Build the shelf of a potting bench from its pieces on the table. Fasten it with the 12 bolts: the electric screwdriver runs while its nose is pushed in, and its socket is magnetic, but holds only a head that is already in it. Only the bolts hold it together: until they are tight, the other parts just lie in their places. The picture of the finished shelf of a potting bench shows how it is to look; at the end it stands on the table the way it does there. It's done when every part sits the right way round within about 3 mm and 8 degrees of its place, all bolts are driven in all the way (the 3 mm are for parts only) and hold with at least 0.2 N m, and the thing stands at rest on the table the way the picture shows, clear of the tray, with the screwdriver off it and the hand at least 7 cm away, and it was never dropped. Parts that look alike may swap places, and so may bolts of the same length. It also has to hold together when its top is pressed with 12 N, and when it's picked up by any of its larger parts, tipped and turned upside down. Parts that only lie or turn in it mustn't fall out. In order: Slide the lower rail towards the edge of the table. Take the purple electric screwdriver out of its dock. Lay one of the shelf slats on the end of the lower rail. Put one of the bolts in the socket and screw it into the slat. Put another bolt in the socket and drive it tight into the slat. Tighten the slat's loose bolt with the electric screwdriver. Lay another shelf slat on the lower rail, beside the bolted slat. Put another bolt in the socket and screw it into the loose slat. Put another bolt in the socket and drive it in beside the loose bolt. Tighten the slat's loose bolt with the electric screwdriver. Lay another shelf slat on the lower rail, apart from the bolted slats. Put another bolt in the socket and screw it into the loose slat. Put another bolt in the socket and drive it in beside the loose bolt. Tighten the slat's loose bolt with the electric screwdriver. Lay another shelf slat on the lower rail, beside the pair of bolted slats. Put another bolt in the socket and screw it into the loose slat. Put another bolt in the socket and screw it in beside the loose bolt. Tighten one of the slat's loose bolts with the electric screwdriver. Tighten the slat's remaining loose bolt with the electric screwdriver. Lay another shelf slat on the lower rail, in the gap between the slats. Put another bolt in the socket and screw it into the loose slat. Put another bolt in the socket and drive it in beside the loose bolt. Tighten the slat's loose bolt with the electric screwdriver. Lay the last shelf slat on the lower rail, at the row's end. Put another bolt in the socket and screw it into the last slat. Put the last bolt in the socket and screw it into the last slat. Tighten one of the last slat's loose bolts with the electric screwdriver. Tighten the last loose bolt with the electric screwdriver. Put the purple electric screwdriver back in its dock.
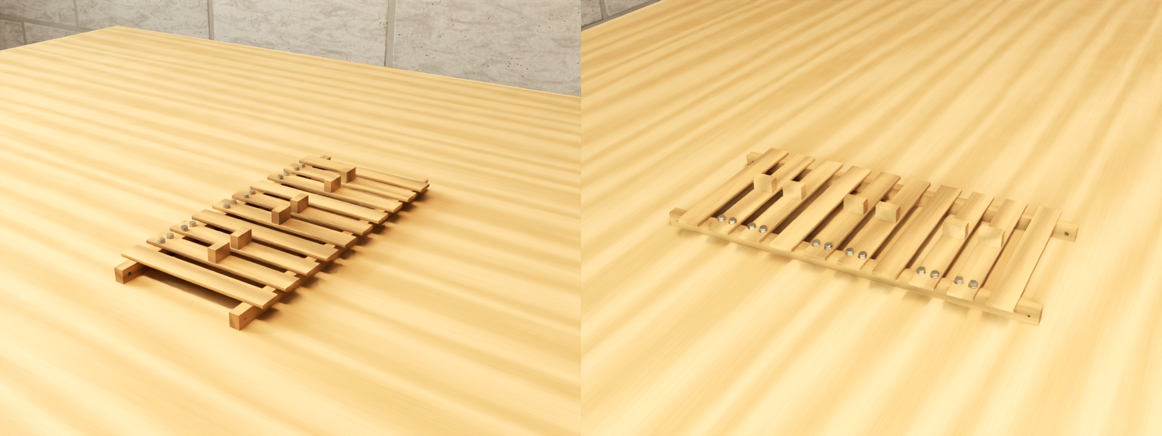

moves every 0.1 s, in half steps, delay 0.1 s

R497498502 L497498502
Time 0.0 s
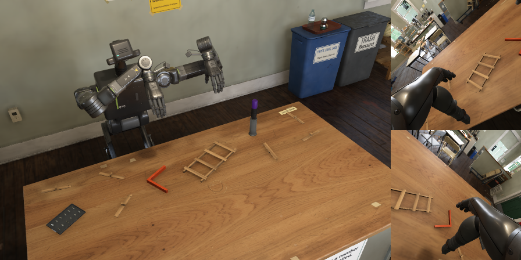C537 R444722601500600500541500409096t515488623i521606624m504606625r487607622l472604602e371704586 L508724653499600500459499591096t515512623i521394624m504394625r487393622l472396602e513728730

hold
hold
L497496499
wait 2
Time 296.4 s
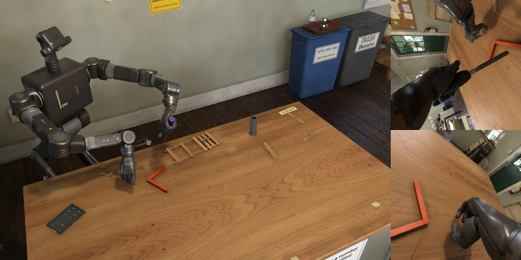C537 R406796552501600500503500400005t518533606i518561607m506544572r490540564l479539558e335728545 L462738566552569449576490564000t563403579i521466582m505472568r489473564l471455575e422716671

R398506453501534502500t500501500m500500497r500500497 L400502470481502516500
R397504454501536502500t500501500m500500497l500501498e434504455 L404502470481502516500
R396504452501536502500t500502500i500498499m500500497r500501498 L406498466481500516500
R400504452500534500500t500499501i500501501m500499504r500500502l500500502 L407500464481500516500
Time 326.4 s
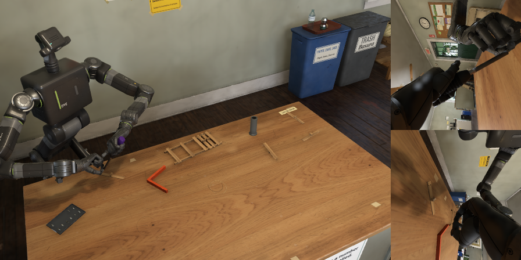C537 R376777554574566510494492599000t517540606i519552608m507545562r490543556l478542551e267743528 L401749542531556424573537557000t564403579i521466581m505472568r489473564l471455575e415741668

L492494498
L495496496
L499496494
L502498496
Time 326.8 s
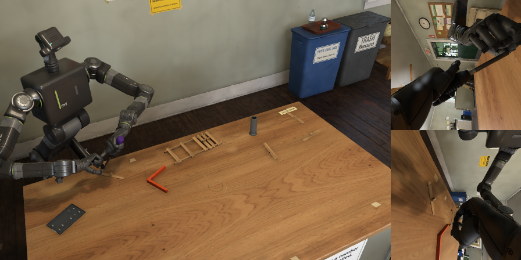C537 R376777554574566510494492599000t517540606i519552608m507545562r490543556l478542551e267743528 L400749542531556424574536557000t564403579i521466581m505472568r489473564l471455575e415741667

L504498500
L505500504
L504498507
L501498509
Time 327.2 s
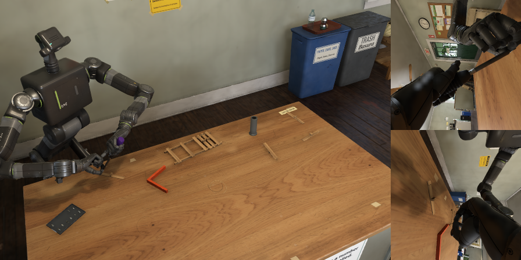C537 R376777554574566510494492599000t517540606i519552608m507545562r490543556l478542551e267743528 L400749541531557424574536557000t564403579i521466581m505472568r489473564l471455575e415740667

L498496508
hold
L497494502
L497496499
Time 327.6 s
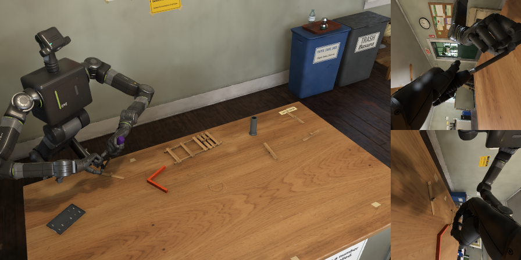C537 R376777554574566510494492599000t517540606i519552608m507545562r490543556l478542551e267743528 L400749542531556424574537557000t564403579i521466581m505472568r489473564l471455575e415741668

L496496498
L499498498
L502498499
hold
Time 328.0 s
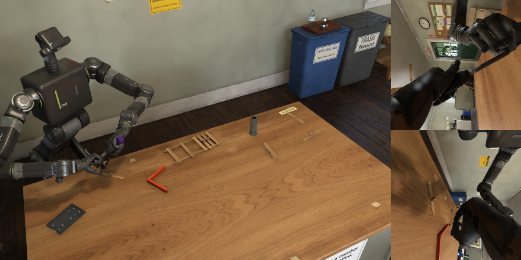C537 R376777554574566510494492599000t517540606i519552608m507545562r490543556l478542551e267743528 L400749541531557424574536557000t564403579i521466581m505472568r489473564l471455575e415740667

L502498503
L501498506
L500496507
hold
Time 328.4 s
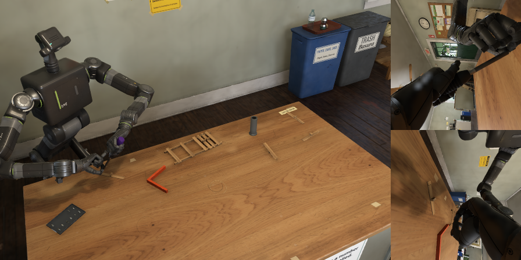C537 R376777554574566510494492599000t517540606i519552608m507545562r490543556l478542551e267743528 L400749541531557424574537557000t564403579i521466581m505472568r489473564l471455575e415740667

L497494502
Rt500512494 L497496499
L496496498
hold
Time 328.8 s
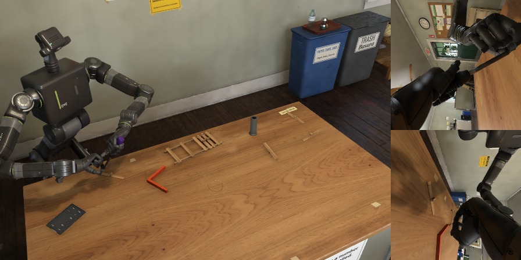C537 R376777554574566510494492599000t517540606i519552608m507545562r490543556l478542551e267743528 L400749542531556424574536557000t564403579i521466581m505472568r489473564l471455575e415741667

hold
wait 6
L499498503
R499496503502494499500 L498498504496504500500
R501496502506488499500 L498498504491510501500e504492507
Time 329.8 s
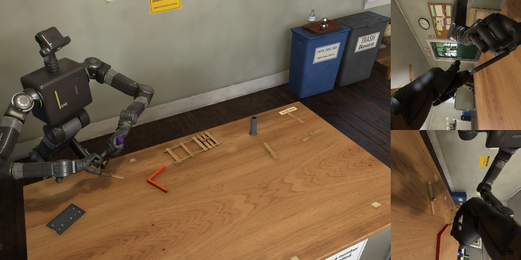C537 R376777554574566510494492599000t517539606i519552608m507545562r490543556l478542551e267743528 L400749541531557424574536557000t564403579i521466581m505472568r489473564l471455575e415740667

R503496501511482498500 L499498503488516503500
R502494499513476499500 L497496499486520504500
R502496499515474498500 L495496499483524503500
R502494499517472497500 L492490498482526501500
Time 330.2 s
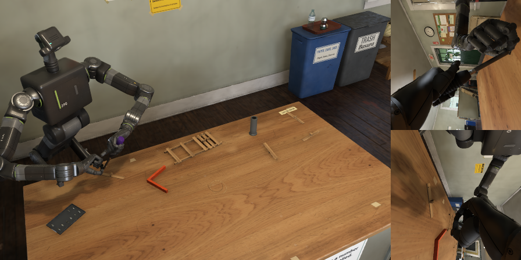C537 R376777554573565522483486597000t517540606i519552608m507545562r490543556l478542551e271745529 L399748541522552417579541547000t564403579i521466581m505472568r489473564l471455575e414741668

R500496500517474497500 L493492500482526501500
R500496500513476499500t500512495e542506501 L493490500484522500500
R499498503509486499500 L496494500489514502500
R500496504 L498494501496506500500
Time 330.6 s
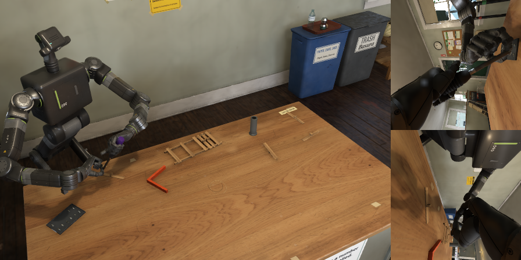C537 R376776555569560542466476591000t517540606i519552608m507545562r490543556l478542551e279748530 L397747540507542409585546527000t564403579i521466581m505472568r489473564l471455575e407751664

hold
hold
R499498503
hold
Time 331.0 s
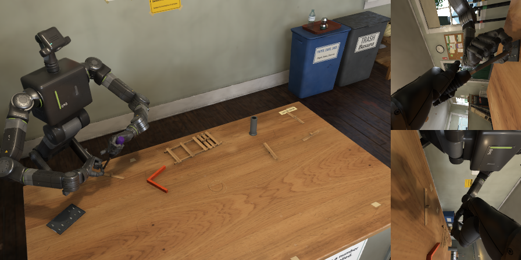C537 R376776555568559544464474590000t517540606i519552608m507545562r490543556l478542551e280748530 L397747540504540409585546524000t564403579i521466581m505472568r489473564l471455575e407752663

L499498503
L496498505
R499498503500496500500 L495498503497502499500
R499498503504492500500 L494496501496508500500
R502496503509486499500 L494494501491514501500
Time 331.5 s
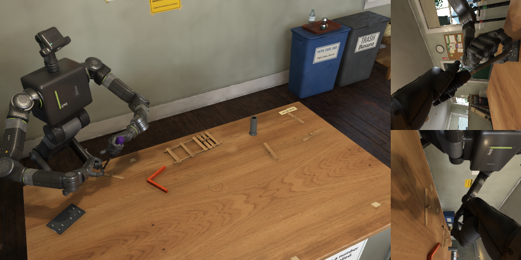C537 R376776555567559545463474589000t517540606i519552608m507545562r490543556l478542551e281748530 L396747540504540408585546524000t564403579i521466581m505472568r489473564l471455575e407752663

R504496502513480499500 L491494501488520503500
R503498501515474498500 L489494502485524502500
R500498500515472498500 L487494501483526503500
R501496502515474498500 L488494503483526503500
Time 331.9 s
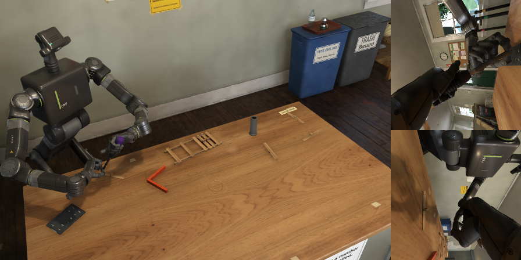C537 R376776555561554558452467582000t517540606i519552608m507545562r490543556l478542551e288749531 L395746539492533406587548509000t564403579i521466581m505472568r489473564l471455575e403753658

R501496502515476498500t500511496 L489492504483524503500
R502494503511480498500 L489494504488518503500
R502494503506488499500 L493496504494510501500
R502494503 L495496503
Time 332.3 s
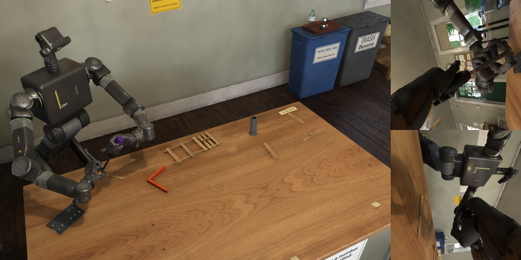C537 R375776555551547572440460569000t517540606i519552608m507545562r490543556l478542551e299750534 L392745540476523406587549490000t564403579i521466581m505472568r489473564l471455575e400752652

hold
hold
hold
Rt501510496i504483486
Rt500505498i502491493
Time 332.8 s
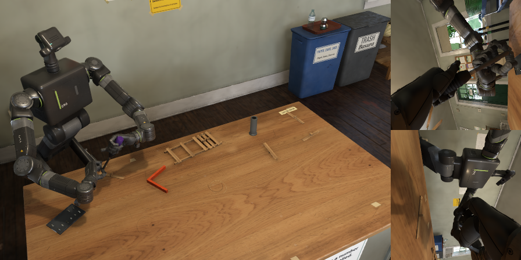C537 R375776556550546573438460567000t517540606i519552608m507545562r490543556l478542551e300750534 L392744540475522406586549488000t564403579i521466581m505472568r489473564l471455575e400751651

Rt500499500i501500500
Ri500501500
Rt500498500i500502500
Rt499497500i499503500
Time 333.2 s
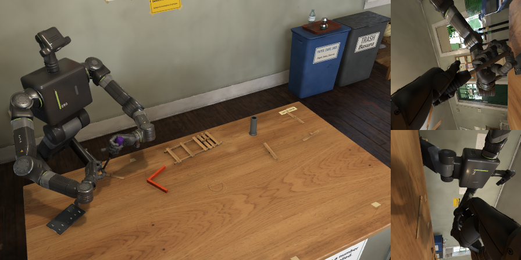C537 R375776556550546573438460567000t518539606i520552608m507545562r490543556l478542551e300750534 L392744540475522406587549488000t564403579i521466581m505472568r489473564l471455575e400751651

Rt499496500i499504500
Rt500494501i499508500m500499505r500498503l500499501
R499498503t500495500i499507499m500498507r500498506l501498505
Rt500499500i499505499m500498508r500498506l500499504 Li500500496
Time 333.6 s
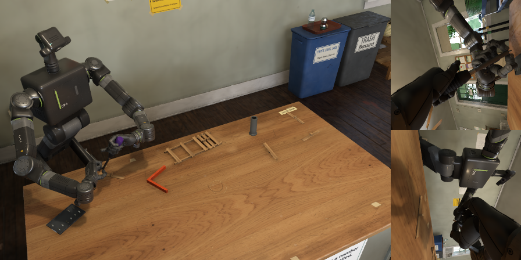C537 R375776556550546573438460567001t517535606i518557608m507544563r490542556l478542551e300750534 L392745540475522406586549488000t564403579i521466581m505472568r489473564l471455575e400752651

Ri500501500m500500506r500500503l500499503
Rt500501500i500499501m500501505r500500502l501498503
Rm500500502r500500502l501498503 L500496504500500500500
Ri500498500m500500502
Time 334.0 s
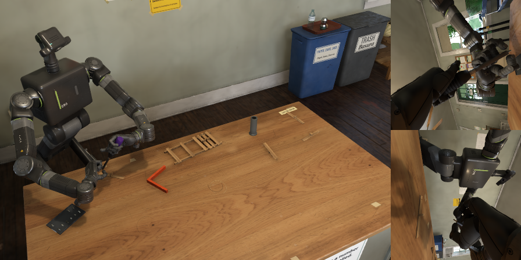C537 R375776556550546573438460567004t517534606i518562608m507543572r490541562l478539556e300750534 L392744539475522406586549488000t564403579i521466581m505472568r489473564l471455575e400752651

Rr500500502
Rr500500502l500501501 L499496503
Rr500500502
Rl500501501
Rl500500501
B498501500
B495503500
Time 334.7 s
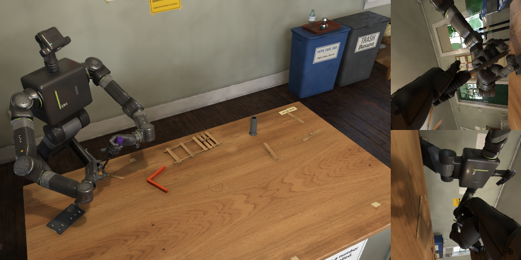C537 R375776555550546573438460567003t517534606i518560608m507543574r490540566l479539559e300750534 L392744540475521406586549488000t564403579i521466581m505472568r489473564l471455575e400752651

B493504500
B492505500
B492504500
B494503500
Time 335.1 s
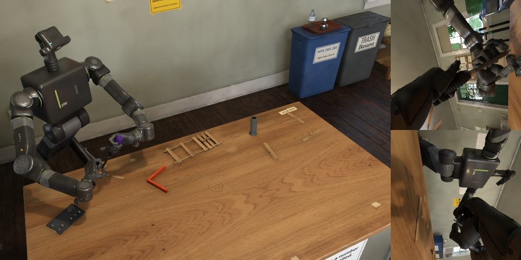C537 R374776558550546573438460568003t517534606i518560608m507543574r490540566l479539559e299750537 L390744542475521406586549488000t564403579i521467581m505472568r489473564l471455575e399752654

B496502500
B500503502
B507508510
B515518522
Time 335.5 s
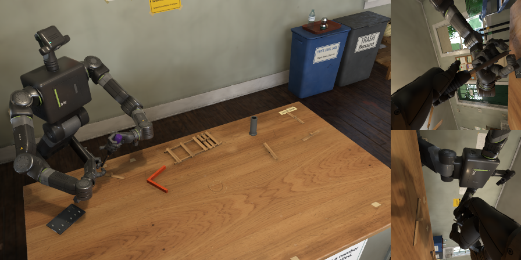C537 R373776560550546573438460567003t517534606i518560608m507543574r490540566l479539559e299750539 L390744544475522406586549488000t564403579i521466581m505472568r489473564l471455575e398752656

B523529535
B530538546
B536546554
B539550559
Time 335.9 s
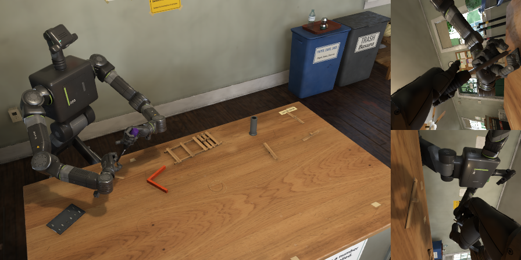C537 R395776571543546578432460562003t517534606i518560608m507543574r490540566l479539559e323750543 L413744557484521404587549496000t564403579i521466581m505472568r489473564l471455575e411752669

B539551560
B538549559
B535546555
B529538546
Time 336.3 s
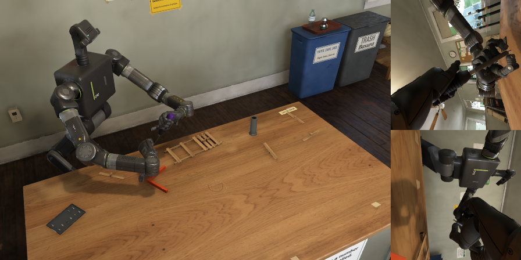C537 R434776597529546584423460549003t517534606i518560608m507543574r490540566l479539559e367750556 L454745585500521402586549511000t564403579i521467581m505472568r489473564l471455575e432752696

B523530535
B516519523
B507508510
hold
